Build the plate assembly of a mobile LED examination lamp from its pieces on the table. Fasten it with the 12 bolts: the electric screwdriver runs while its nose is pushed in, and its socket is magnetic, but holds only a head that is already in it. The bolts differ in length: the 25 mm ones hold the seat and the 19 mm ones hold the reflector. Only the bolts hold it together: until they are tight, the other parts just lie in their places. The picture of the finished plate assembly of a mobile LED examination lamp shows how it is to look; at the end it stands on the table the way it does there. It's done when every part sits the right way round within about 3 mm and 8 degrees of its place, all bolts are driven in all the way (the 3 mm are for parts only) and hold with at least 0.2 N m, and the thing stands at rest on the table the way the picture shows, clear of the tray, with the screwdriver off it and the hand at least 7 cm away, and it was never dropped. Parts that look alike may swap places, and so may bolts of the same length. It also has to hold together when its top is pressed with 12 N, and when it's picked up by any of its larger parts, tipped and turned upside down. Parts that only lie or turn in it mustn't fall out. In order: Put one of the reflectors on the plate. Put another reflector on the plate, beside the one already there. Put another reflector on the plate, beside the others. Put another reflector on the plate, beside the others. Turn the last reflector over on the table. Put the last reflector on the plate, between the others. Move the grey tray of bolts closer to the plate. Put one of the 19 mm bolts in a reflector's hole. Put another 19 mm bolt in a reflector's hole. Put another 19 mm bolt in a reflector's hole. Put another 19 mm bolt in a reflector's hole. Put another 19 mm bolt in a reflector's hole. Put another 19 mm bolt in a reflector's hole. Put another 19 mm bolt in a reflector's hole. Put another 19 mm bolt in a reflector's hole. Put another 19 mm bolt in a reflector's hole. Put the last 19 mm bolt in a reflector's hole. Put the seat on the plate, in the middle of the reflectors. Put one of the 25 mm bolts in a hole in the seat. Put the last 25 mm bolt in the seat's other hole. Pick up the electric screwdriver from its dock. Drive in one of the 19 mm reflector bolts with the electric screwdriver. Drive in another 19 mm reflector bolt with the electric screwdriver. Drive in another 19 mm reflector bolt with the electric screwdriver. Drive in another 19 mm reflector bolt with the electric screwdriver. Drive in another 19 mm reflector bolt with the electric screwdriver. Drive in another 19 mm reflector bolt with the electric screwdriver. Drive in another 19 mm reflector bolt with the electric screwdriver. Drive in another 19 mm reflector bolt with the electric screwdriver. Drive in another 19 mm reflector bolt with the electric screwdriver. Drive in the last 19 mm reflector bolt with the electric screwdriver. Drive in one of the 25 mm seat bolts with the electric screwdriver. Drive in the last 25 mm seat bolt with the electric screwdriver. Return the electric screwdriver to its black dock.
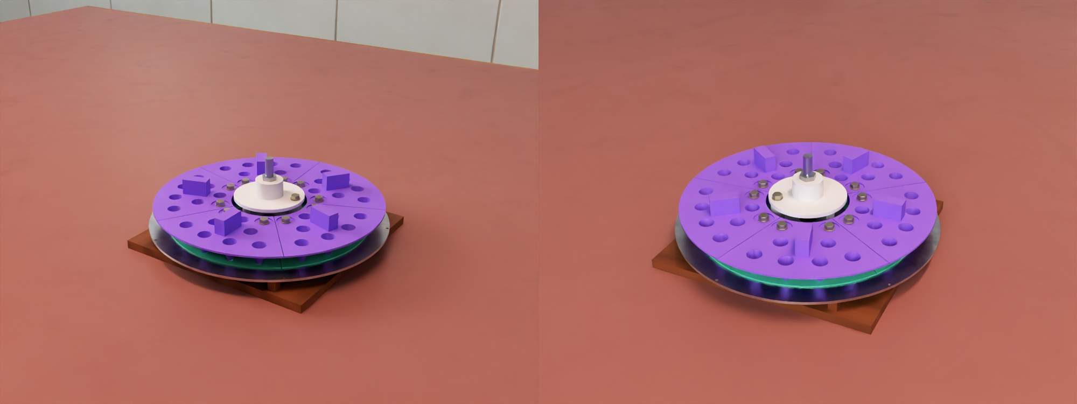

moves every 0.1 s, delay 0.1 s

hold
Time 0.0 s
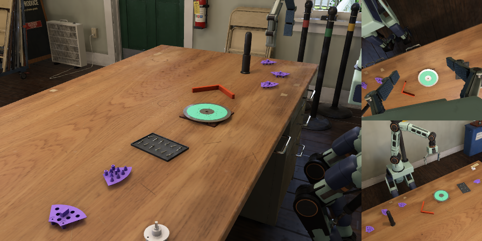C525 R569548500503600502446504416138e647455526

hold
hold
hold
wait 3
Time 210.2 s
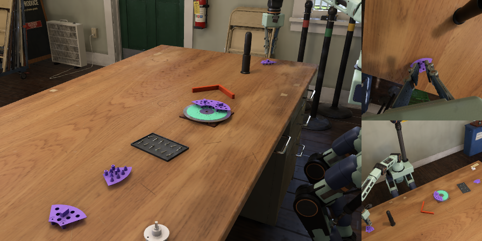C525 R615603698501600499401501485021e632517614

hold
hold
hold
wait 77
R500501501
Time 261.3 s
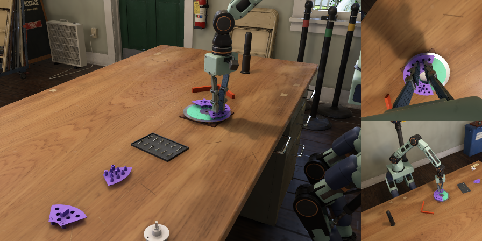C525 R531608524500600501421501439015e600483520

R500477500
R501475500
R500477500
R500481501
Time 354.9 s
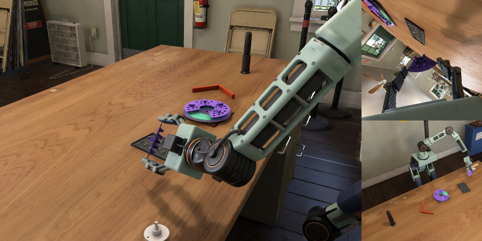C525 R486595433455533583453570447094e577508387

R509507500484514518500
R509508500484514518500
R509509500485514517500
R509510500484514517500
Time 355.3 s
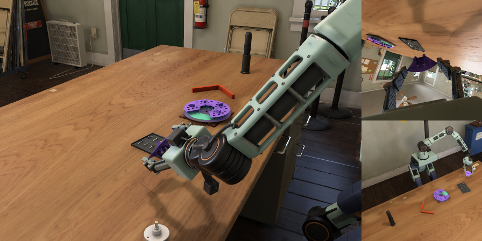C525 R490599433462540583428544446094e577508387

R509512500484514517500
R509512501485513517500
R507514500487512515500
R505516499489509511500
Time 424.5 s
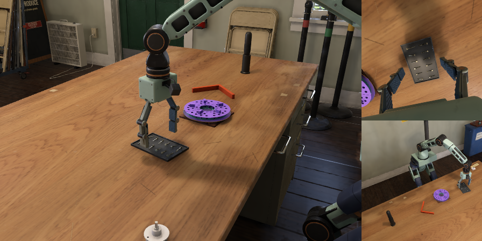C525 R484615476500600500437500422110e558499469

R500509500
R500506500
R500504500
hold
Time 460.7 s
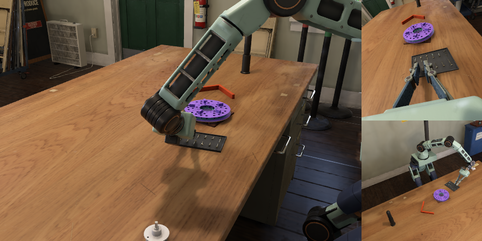C525 R504613479522557579596500473011e549513442

R499509500
R500508501
R501505500
R500503500
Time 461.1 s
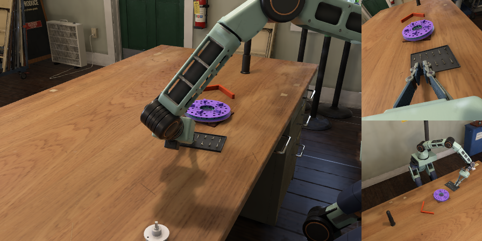C525 R503617479522557579596500473011e549515442

R500502500500500499500
hold
R500502500500500500500
hold
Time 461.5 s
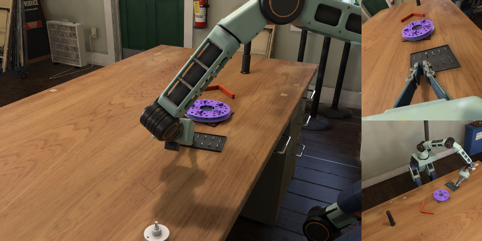C525 R503617479522557579596500473011e548516441

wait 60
R500502500500500500495
hold
hold
hold
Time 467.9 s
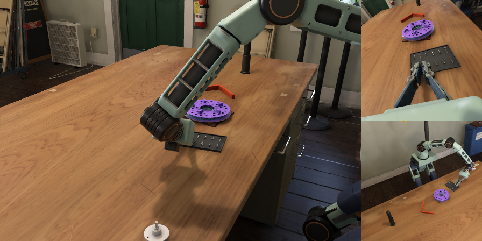C525 R503617479523556579596500473006e548516441

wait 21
R500500500
R500497500
R500491501499500501500
R502483505496501501500
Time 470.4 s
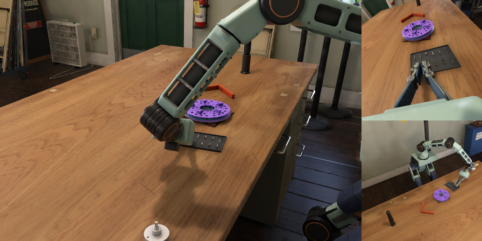C525 R503615479522557579596500473006e549514442

R503477510492502503500
R504473518488503505500
R505471525483504506500e526453542
R507472531478505508500
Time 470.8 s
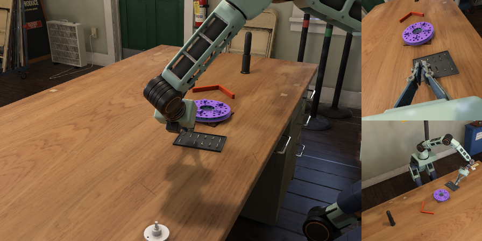C525 R505606485521569570595501470006e557497454

R509476534475505510500
R510481536474505510500
R510486536474506509500
R509490536474506510500
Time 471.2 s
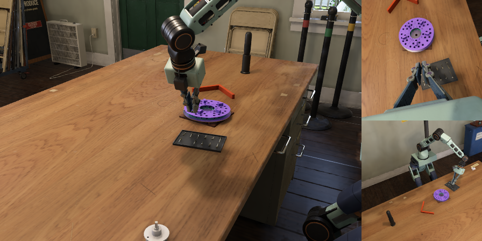C525 R510595502513593534592502461006e574482476

R509494535474506510500
R509499534473505510500
R508504535473505510500
R509508536474506510500
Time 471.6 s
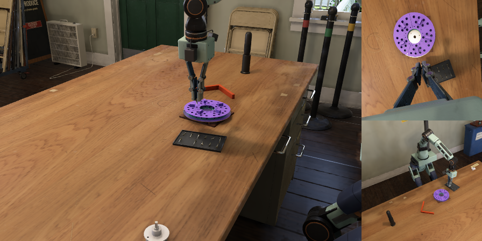C525 R513594515501600500589499454006e589484499

R508513534475506510500
R507518530477505509500
R506521525481504508500
R504520517487502506500
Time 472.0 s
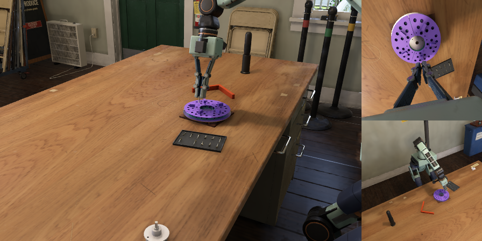C525 R516600529486593465585494448006e598501519

R502517510492501504500
R501513504496501501500
R501508501499501500500
R500504500
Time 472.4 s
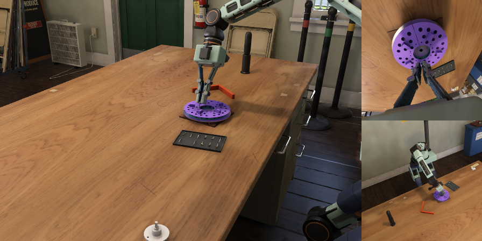C525 R517607533481588456585492448006e599509524

hold
hold
hold
hold
hold
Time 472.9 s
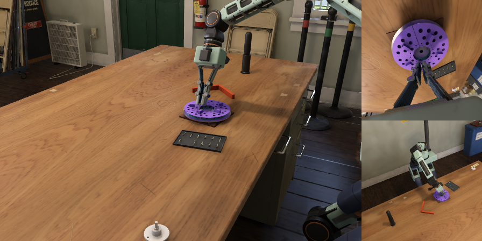C525 R517607533481588456585492447006e599509524

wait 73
R500502501
hold
R500502500
hold
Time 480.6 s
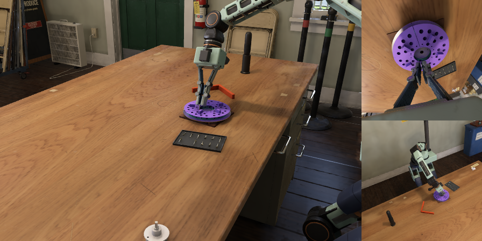C525 R517608533481588456585492447006e599509524

R500501500
hold
R500501500
hold
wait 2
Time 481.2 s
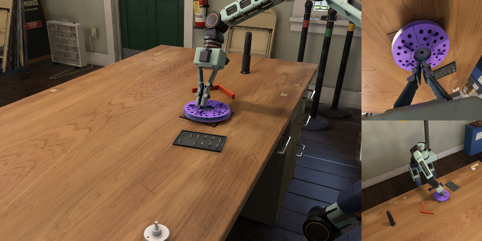C525 R517608533481588456585492447006e599509524

R500501500
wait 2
R500501500
R500502500
hold
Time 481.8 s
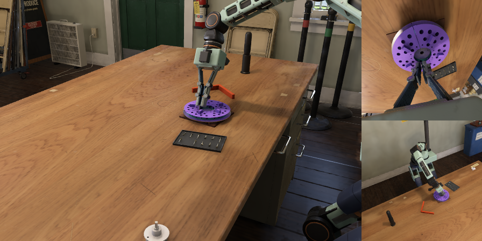C525 R517609533481588456585492447006e599510524

hold
hold
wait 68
R500500500500500500505
hold
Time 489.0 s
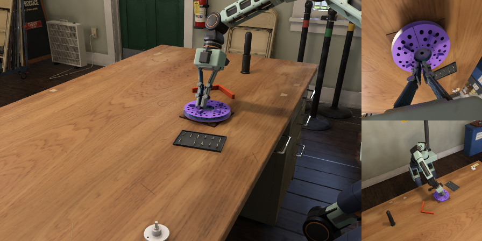C525 R517609533481588456585492447011e599510524

hold
hold
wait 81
R500499500
R500497500
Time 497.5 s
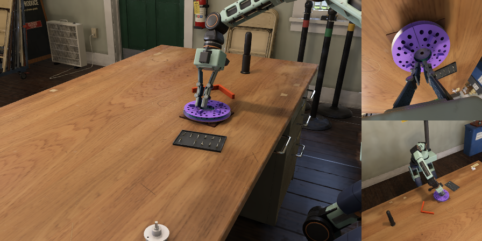C525 R517609533481588456585492447011e599510524

R500493499
R501489499
R502484496503499498500
R501479491507499497500
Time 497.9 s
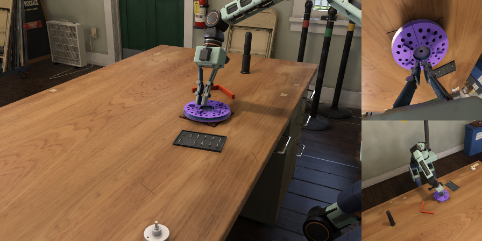C525 R518605533481588457585492447011e600506522

R501477483512499494500e498464477
R504478477517498491500
R504482472521497489500
R503487470524497488511
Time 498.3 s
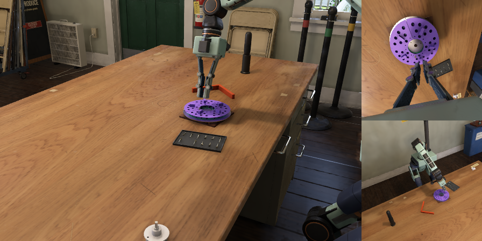C525 R519596525492597476585495448011e597488508

R502493468525497487500
R502497467526497487500
R503502467526496487500
R503506467526496487500
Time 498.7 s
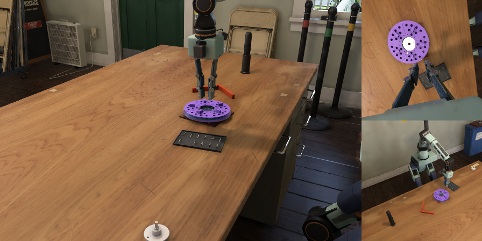C525 R520593509512598519587498451022e585477485

R503512467526497487500
R503516467526497487500
R503522467526497487500
R503527466525497488500
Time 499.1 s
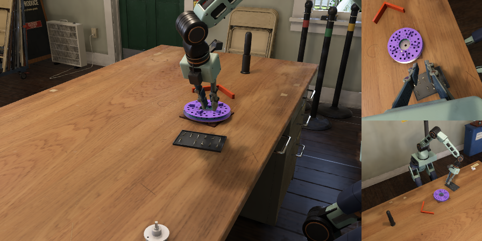C525 R521598496526583550589500455022e567485464

R503529470521498489500
R503526477517498492500
R502519486511498495500
R501512493505499497500
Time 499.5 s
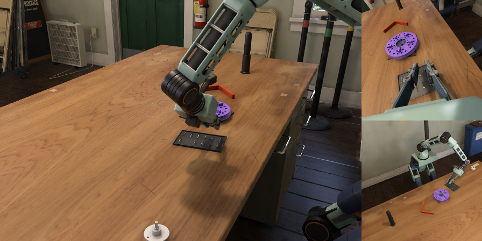C525 R522610484534560573591500458022e554503449

R500506498502500499500
hold
hold
hold
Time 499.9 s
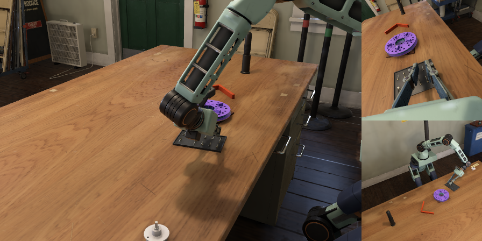C525 R522612483535557575591500458022e552505447

hold
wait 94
R500500500500500500495
R500502500
R500504500500502500491
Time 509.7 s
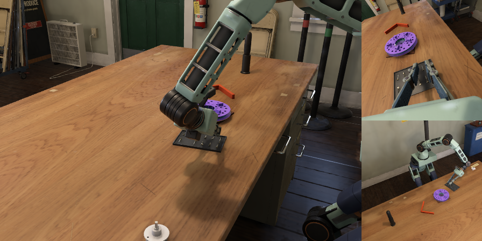C525 R522612483534557575591500458016e552505447

R500506501500503500500
R500508503500503499500
R500508502500503500500
R500507501
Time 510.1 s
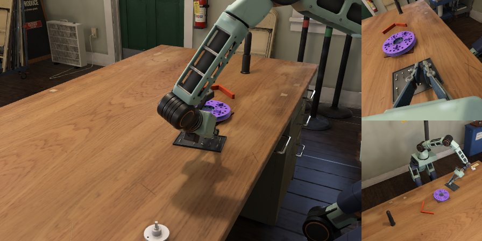C525 R522615484538557573589499454011e551509448

R500505501
R500504501
hold
R500502500
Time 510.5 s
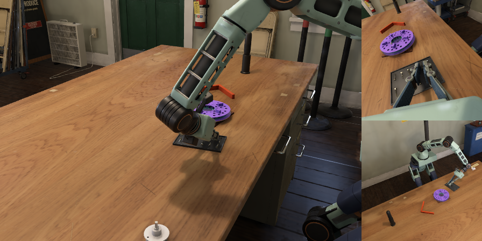C525 R522617484538557573589500453011e550510448

hold
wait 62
R500502500499500500494
hold
hold
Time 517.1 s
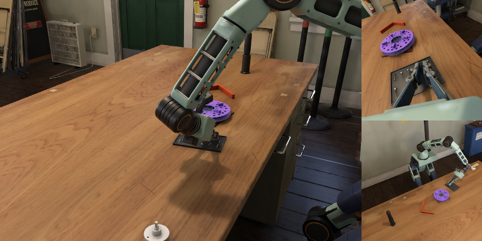C525 R522617484538557573588500453006e550510448

hold
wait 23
R500499500
R500496500
R501488502499500501500
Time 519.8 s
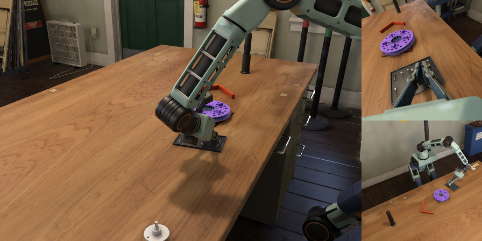C525 R522616484538557572589500453006e551509448

R500479503497501502500e509479510
R499470507494503504500
R498463511491504507500
R498458515487505510500
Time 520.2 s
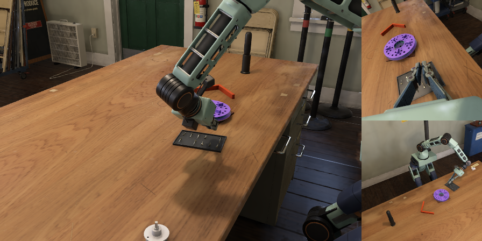C525 R522604487536566566587502451006e557496455

R499457518484507512500
R499459522481508514500
R499462522480508515500
R499467523480508515500
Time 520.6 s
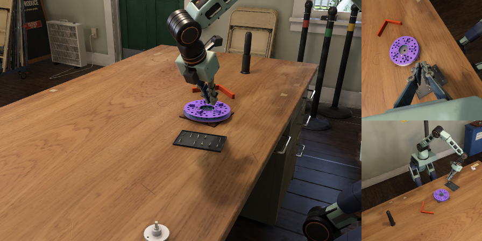C525 R521584497524589538580504440006e576477468

R498473524479508515500
R498482525479509516500
R498489526480510516500
R497495528481510517500
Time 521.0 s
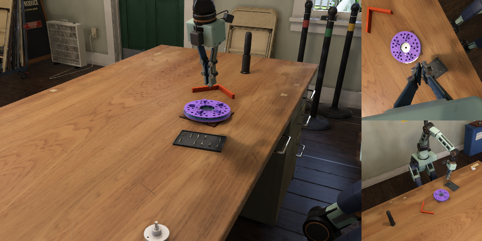C525 R521577507507599511571502430006e592470480

R497501530482511517500
R497509532484512516500
R496517533486513516500
R496527534488512515500
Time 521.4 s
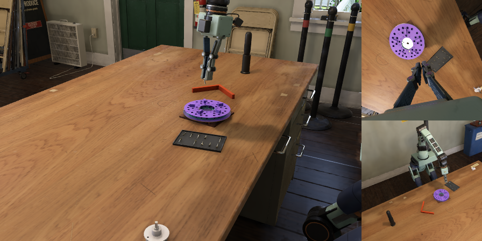C525 R519580520482598487557500418006e602473494

R497536532489511513500
R497542525491510511500
R499542519493508509500
R500537512495506507500
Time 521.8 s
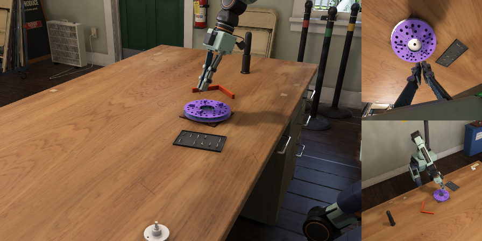C525 R518596532464591478545496411006e607484510

R500531509496504505500
R500521504
R500512501500501501500
R499505500
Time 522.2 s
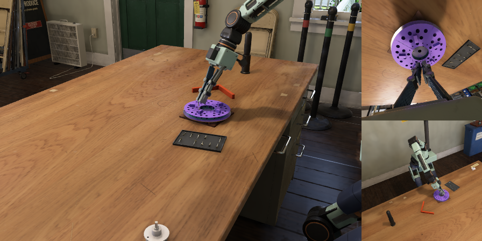C525 R518606535458588476541495409006e608491517

hold
hold
hold
hold
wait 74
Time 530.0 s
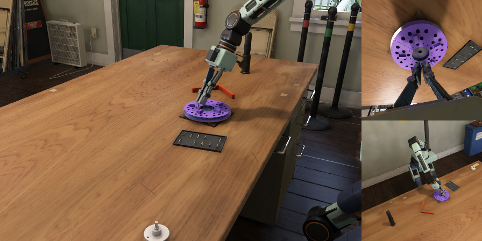C525 R518607535458588477541495409006e608492517

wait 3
R499501500
R499502499
R499503500
R500503500
R500503500
